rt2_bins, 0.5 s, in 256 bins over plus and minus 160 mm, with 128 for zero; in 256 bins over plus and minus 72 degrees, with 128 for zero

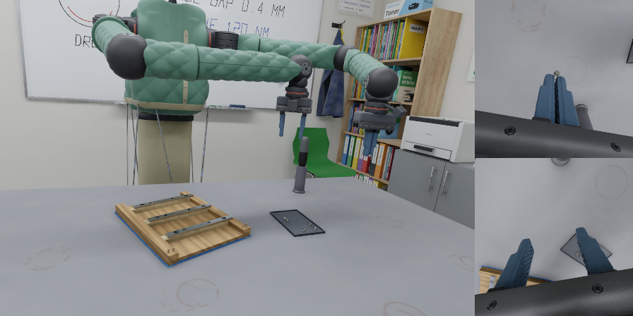R 601 342 229, 0 0 -100, 62 79 0, 54. L 759 526 202, -1 0 -100, -22 -97 1, 2. Camera 1452 -152 362, -91 33 -23, 33 94 7

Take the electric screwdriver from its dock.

0 91 191 154 128 128 140 122 128 128 128 128 128 128 254
